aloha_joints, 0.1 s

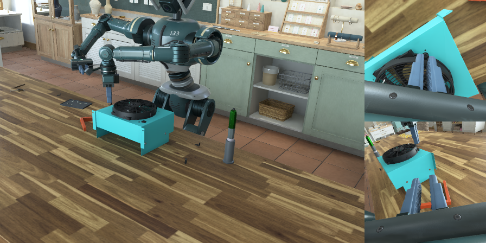R joints 67 103 -99 113 8 50 -124, 359 -326 222, 50 85 -16, 86 -50 0, 15. L joints 94 11 -95 72 -85 87 17, 518 15 195, -1 0 -100, -70 -71 1, 7. Torso joints 383. Base. Camera 1641 1207 770, -75 -53 -38, -59 80 5
[1.641, 0.183, -1.665, 1.255, -1.478, 1.521, 0.289, 0.07, 1.163, 1.796, -1.734, 1.969, 0.132, 0.866, -2.163, 0.14, 0.383, 0.000, 0.000, 0.000]

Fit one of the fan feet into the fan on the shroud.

[1.640, 0.183, -1.666, 1.255, -1.479, 1.520, 0.289, 0.04, 1.163, 1.796, -1.734, 1.968, 0.133, 0.867, -2.163, 0.14, 0.383, 0.000, 0.000, 0.000]
